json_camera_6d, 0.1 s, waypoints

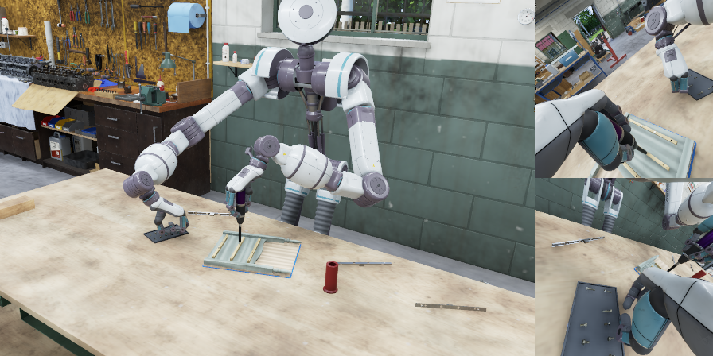R -367 222 1855, -3 94 33, 98 -3 18, 2, tips 24 42 133, 27 75 136, 9 54 93. L -102 118 1735, -1 94 35, 72 -24 65, 24, tips 21 -30 152, 33 -74 154, 9 -75 155. Base. Camera 1608, 3 -94 -33
{"right": {"position": [-0.367, 0.222, 1.855], "rotation": [-0.183, -0.329, 0.926, 0.983, -0.033, 0.182], "gripper": 0.002, "thumb": [0.024, 0.042, 0.133], "index": [0.027, 0.075, 0.136], "middle": [0.009, 0.054, 0.093]}, "left": {"position": [-0.102, 0.118, 1.735], "rotation": [-0.690, -0.255, 0.677, 0.723, -0.236, 0.649], "gripper": 0.024, "thumb": [0.021, -0.030, 0.152], "index": [0.033, -0.074, 0.154], "middle": [0.009, -0.075, 0.155]}, "base": [0.000, 0.000, 0.000]}

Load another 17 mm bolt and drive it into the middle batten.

{"right": {"position": [-0.378, 0.217, 1.881], "rotation": [-0.175, -0.321, 0.931, 0.984, -0.031, 0.175], "gripper": 0.003, "thumb": [0.024, 0.042, 0.133], "index": [0.027, 0.075, 0.136], "middle": [0.009, 0.054, 0.092]}, "left": {"position": [-0.103, 0.117, 1.735], "rotation": [-0.688, -0.255, 0.679, 0.725, -0.232, 0.648], "gripper": 0.008, "thumb": [0.023, -0.067, 0.139], "index": [0.030, -0.059, 0.148], "middle": [0.007, -0.055, 0.145]}, "base": [0.000, 0.000, 0.000]}
